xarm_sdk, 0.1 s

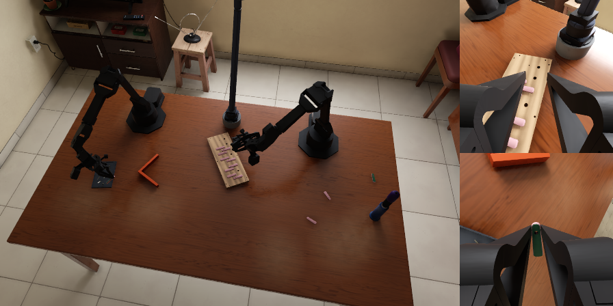R 497 -467 114, 17 55 -82, 61 59 53, 10. L 196 54 123, -53 -61 -59, -69 71 -12, 26. Camera 1114 200 1395, -54 -10 -83, -18 98 -1
right.set_servo_cartesian([497.0, -467.3, 113.7, 147.0, -13.6, 142.7])
right.set_gripper_position(128)
left.set_servo_cartesian([196.3, 54.0, 123.3, -168.4, -52.9, -145.1])
left.set_gripper_position(330)

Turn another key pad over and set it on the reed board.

right.set_servo_cartesian([501.3, -421.1, 117.7, 140.5, -11.5, 151.8])
right.set_gripper_position(0)
left.set_servo_cartesian([214.9, 50.6, 134.3, -181.2, -60.5, -124.2])
